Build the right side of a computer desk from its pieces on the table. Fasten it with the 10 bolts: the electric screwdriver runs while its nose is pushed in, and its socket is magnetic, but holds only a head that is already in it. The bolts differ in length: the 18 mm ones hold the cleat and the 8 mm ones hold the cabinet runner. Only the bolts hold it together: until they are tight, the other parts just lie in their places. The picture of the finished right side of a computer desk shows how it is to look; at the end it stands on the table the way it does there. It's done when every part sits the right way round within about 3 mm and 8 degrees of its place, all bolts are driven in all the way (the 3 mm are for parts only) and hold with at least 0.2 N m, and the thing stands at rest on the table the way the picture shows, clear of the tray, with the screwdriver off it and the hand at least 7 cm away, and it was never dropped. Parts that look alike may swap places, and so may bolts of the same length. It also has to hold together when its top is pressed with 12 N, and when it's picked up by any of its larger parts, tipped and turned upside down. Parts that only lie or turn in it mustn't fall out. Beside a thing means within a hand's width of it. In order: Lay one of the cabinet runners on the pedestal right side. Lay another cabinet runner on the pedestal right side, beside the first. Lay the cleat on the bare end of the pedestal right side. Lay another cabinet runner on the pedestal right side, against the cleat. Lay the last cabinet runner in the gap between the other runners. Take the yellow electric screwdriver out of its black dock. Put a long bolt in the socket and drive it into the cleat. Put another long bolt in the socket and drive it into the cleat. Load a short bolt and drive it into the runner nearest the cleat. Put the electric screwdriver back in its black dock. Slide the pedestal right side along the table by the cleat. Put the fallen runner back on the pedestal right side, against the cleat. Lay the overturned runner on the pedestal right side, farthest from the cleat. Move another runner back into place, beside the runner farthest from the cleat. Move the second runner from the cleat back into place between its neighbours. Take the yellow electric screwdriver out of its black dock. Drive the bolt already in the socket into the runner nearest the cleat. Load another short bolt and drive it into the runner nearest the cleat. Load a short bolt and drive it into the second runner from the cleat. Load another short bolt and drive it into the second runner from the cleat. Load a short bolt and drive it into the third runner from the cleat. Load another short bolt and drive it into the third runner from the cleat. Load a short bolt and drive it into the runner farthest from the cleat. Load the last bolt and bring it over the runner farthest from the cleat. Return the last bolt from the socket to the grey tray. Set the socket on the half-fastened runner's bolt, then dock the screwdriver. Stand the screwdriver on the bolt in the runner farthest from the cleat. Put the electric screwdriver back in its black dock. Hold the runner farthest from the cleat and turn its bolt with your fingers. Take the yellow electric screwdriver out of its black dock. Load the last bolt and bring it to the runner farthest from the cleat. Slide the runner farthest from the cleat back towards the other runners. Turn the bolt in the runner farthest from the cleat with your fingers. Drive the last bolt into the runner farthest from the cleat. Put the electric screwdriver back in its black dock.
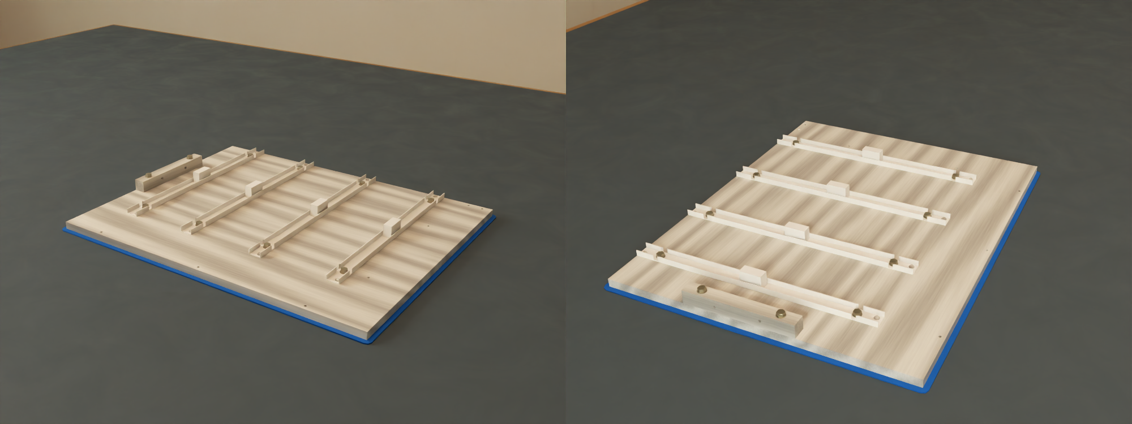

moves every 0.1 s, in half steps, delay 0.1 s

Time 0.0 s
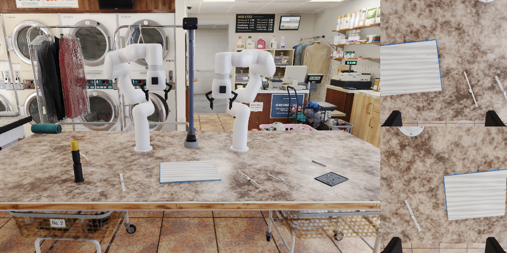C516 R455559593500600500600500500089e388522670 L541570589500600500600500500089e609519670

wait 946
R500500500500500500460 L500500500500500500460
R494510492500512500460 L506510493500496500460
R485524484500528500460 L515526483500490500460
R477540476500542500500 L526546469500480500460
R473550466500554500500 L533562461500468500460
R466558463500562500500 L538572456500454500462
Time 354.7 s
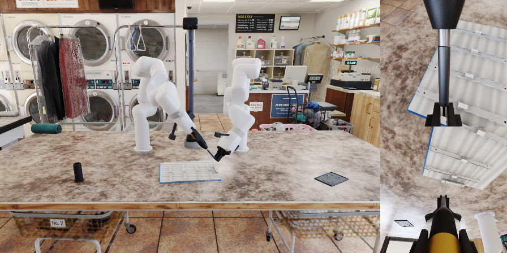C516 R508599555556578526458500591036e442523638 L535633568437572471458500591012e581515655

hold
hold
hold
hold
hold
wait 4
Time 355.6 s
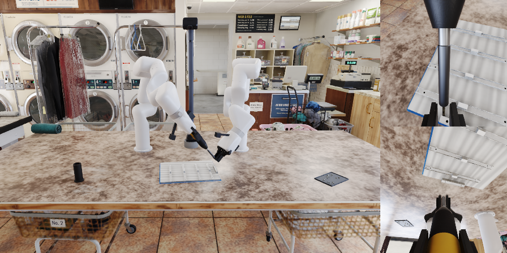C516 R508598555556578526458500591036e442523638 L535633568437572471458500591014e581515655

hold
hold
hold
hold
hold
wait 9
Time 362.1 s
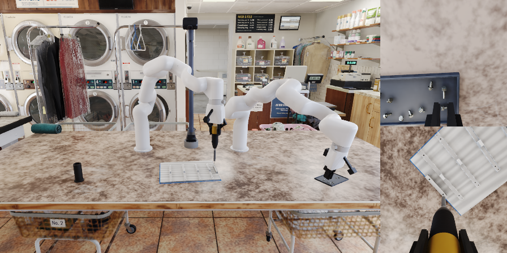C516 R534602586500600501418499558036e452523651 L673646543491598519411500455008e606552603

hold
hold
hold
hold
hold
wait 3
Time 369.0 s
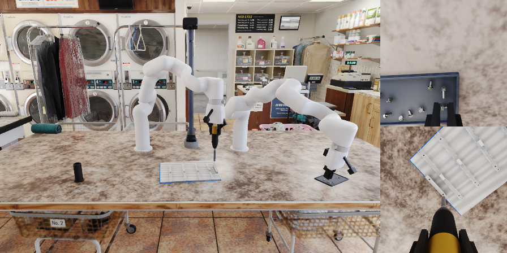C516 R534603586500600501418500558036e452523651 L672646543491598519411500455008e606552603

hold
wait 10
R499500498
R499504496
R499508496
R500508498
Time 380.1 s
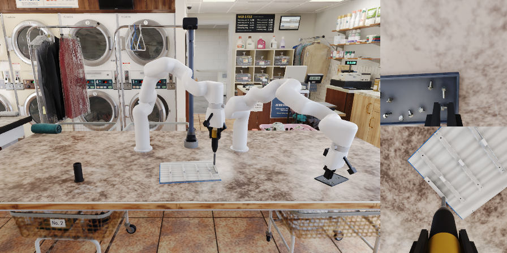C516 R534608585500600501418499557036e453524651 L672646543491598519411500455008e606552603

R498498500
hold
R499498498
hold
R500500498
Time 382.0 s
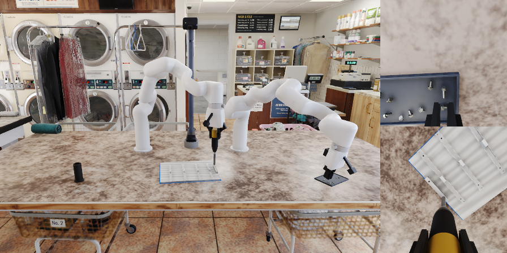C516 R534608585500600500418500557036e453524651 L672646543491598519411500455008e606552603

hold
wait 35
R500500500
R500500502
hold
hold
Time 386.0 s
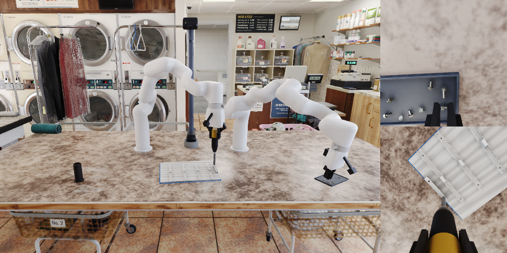C516 R533608585500600501418500557036e452524651 L672646543491598519411500455008e606552603

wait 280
R500502500
R500504500
R500506500
R500508500
hold
R500508500
hold
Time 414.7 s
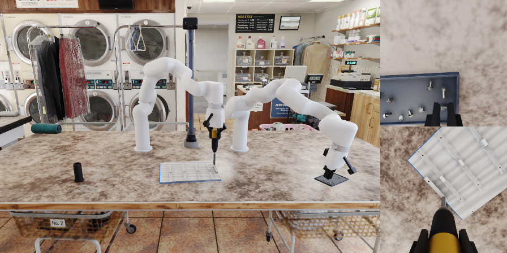C516 R534608585500600501418500557036e453524651 L672646543491598519411500455008e606552603

R500508500
hold
R500508500
hold
hold
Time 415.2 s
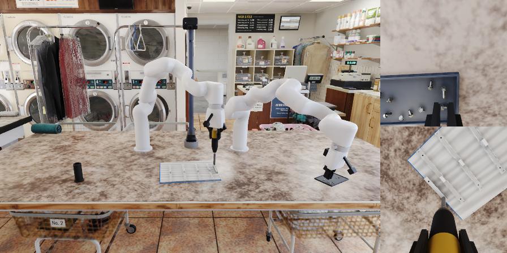C516 R534608585500600501418500558036e453524651 L672646543491598519411500455008e606552603

R500508500
hold
hold
R500508500
hold
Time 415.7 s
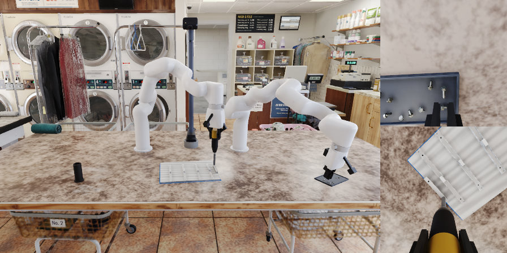C516 R534609585500600501418499557036e453524651 L672646543491598519411500455008e606552603

hold
R500508502
hold
hold
R500508500
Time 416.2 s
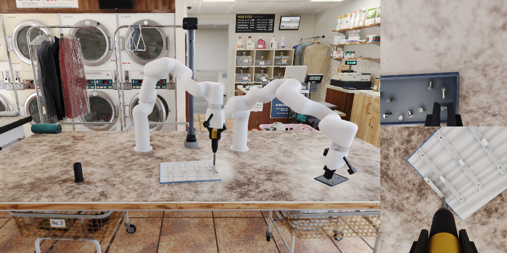C516 R534609585500600501418500557036e453524651 L672646543491598519411500455008e606552603

hold
hold
R500508500
hold
R500510500e504502507
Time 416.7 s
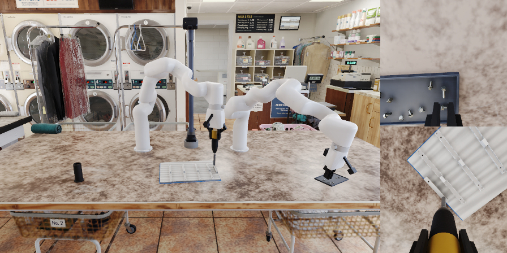C516 R534609585500600501418499557036e453524651 L672646543491598519411500455008e606552603

hold
hold
R500508502
hold
hold
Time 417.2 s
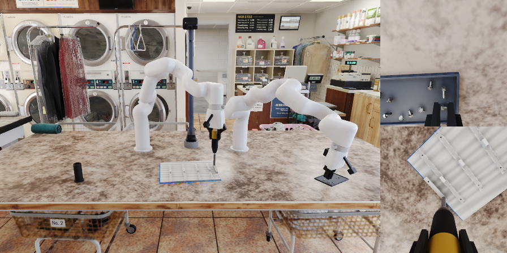C516 R534609585500600501418500558036e454524652 L672646543491598519411500455008e606552603

R500510500
hold
hold
hold
hold
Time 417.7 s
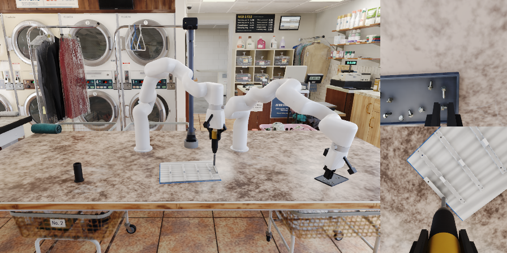C516 R534609585500600501418499558036e454525652 L672646543491598519411500455008e606552603

R498510500 L500504500502500500500
L500516498508500502500
L500528498511500505500
L500526500509500504500
R500510502 L502516499
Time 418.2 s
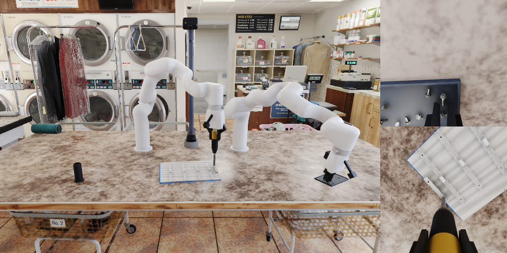C516 R534610585500600501418500557036e454524652 L672650543488596524411501455008e608557601

L500506498
hold
hold
L498504500500500502492
hold
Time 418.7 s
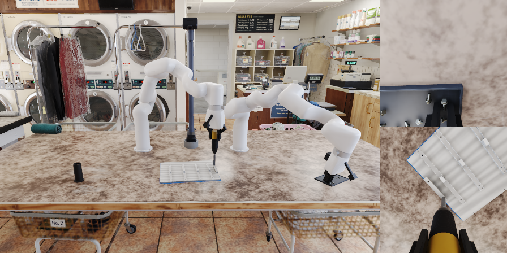C516 R534610585500600501418500558036e454524652 L673651543488596525411500455008e610559601

R500510500
hold
L500498502
hold
hold
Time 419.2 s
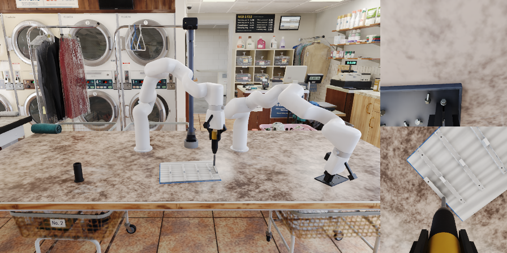C516 R534610585500600501418500557036e454525652 L672651543487596525411500455002e610559601

L500504500
hold
hold
hold
hold
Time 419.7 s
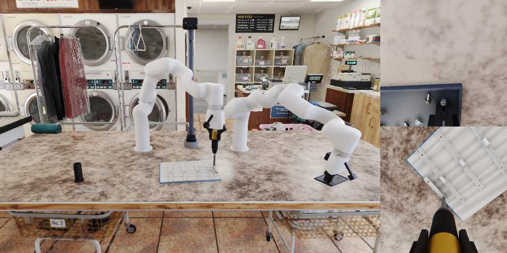C516 R534610585500600501418500557036e454525652 L673651543488596525411500455002e610559601

hold
hold
hold
hold
hold
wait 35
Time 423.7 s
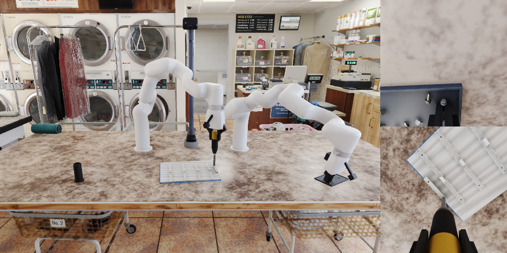C516 R534610585500600501418500557036e454525652 L673651543488596525411500455002e610559601

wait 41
L500502500
R500498500 L498486501
R498486500 L491466502500502502500
R497472495500498498500 L467456506492512506500
R497454489501494494500 L436464515486524513500
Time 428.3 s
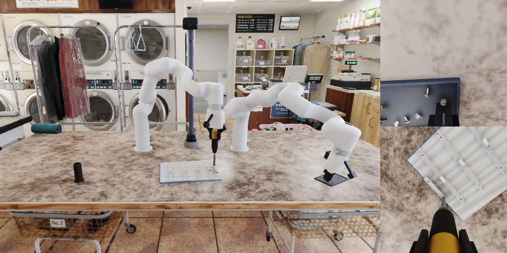C516 R534609585500600500418500557036e453524652 L672648543487596524410499456002e609557601

R496452476505486487500 L412472521483532518500
R491470469507480479500 L405474524481536520500
R483480461508478477500 L401476526479536519500
R487478460506478475500 L403480525479536517500
R487480460506478475500 L399480524477536519500
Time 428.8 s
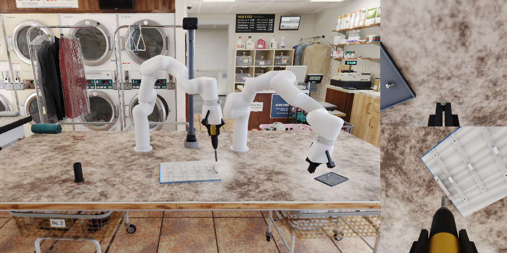C516 R531601578513599506412509546036e448522649 L650640549478597514403480484002e599536614

R486482459507478473500 L401482525475536518500
R486480459505478472500 L403484525475536516500
R486482459503478472500 L399484524474536514500
R487484462502478474500 L401486523472534514500
R485486461502478474500 L399488524470534513500
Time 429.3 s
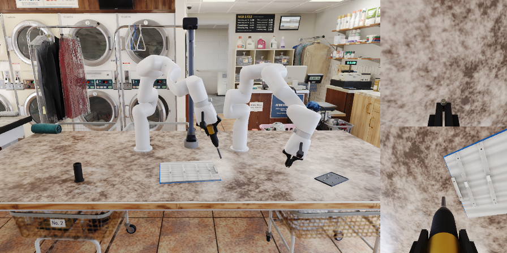C516 R528596568535592516409530528036e445522644 L623635555466594501409467524002e593523631

R484488459501480471500 L399490524470534511500
R487490462499482471500 L403490523471534509500
R489492468500484475500 L405492524471534509500
R493498478501488482500 L410494521471530509500
R501508488499494489500 L423496520473524508500
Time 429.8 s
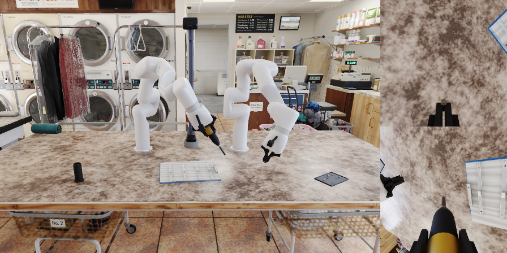C516 R524593558553581525415552511036e445525637 L595633562455589488427471561002e589517648

R509514498499498496500 L436498517478520505500
R509512504 L443498514481518503500
L443498514481518503500
L430502517474522504500
L417504520470526505500
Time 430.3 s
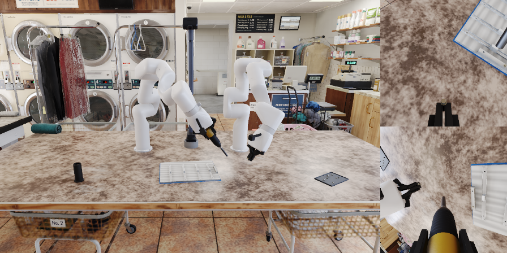C516 R525596556556579526417556508036e445526635 L576632566447582479443484581002e586515658

L415504518472524503500
L433502506479516501500
L447500497487510501500
L463500493
R500498500502500499500 L482500491
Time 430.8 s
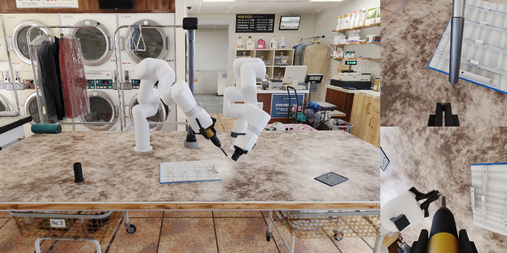C516 R525596556556579526417556508036e445526635 L558633569442577473458500591002e584515660

L495500497
R500498500
hold
hold
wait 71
R501500496
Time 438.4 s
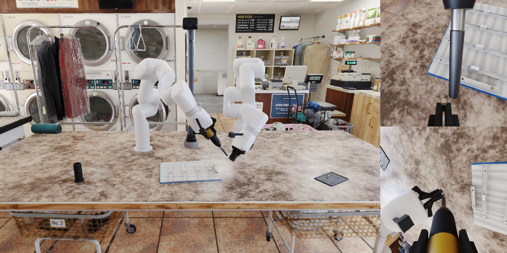C516 R525596557556579526417556509036e445526635 L555633568441576473458500591002e584515659

R502502492
R504504491
R507504489
R506504491
R503506497 L500498500
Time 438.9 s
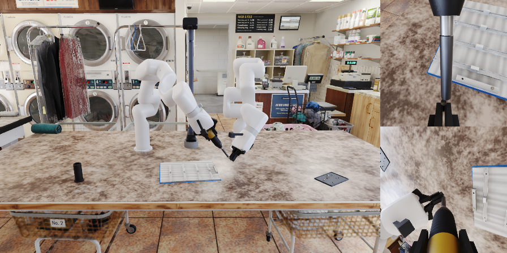C516 R527597554556579527417556509036e447528633 L555633568441576473458500591002e584515659

R504504501
R504502501 L500500500
R503502503
R505500503
R507496504
